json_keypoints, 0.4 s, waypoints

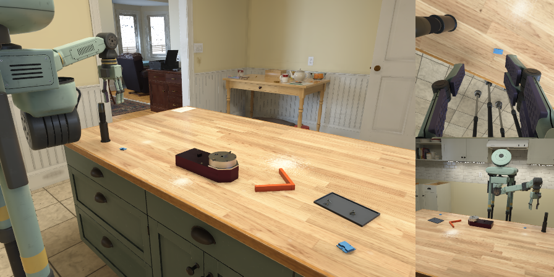R 631 440 987, 0 0 -100, 45 -89 0, 56. Base. Camera 2 -735 1222, 69 65 -32, 68 -73 -1
{"arm": {"points": [631.5, 439.6, 1107.2, 613.8, 473.6, 987.3, 648.2, 405.7, 987.1]}, "base": [0.0, 0.0, 0.000]}

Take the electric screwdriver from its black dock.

{"arm": {"points": [631.4, 439.1, 1107.4, 613.7, 473.2, 987.6, 648.1, 405.4, 987.3]}, "base": [-1.4, 62.6, 0.000]}
